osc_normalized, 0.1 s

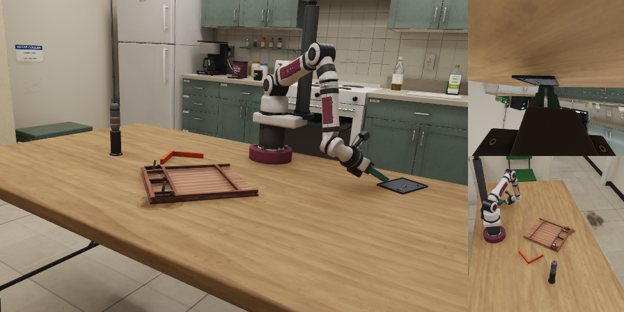R 52 441 30, -69 53 -49, -62 -79 1, 6. Camera 1334 662 406, -82 -51 -26, -54 84 5

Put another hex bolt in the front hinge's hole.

[0.069, -0.087, 0.064, -0.061, -0.019, -0.023, 0.99]
